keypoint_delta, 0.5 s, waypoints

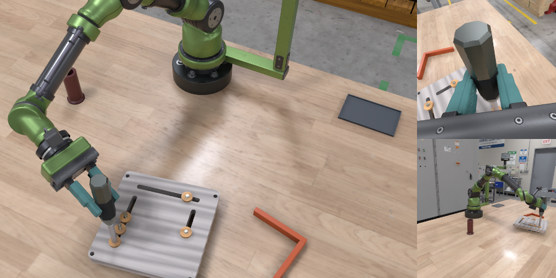R -189 767 478, 67 42 -61, -66 -2 -75, 31. Camera 957, 0 77 64, 100 -1 0

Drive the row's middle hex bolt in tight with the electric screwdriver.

R504496502478502476519502522
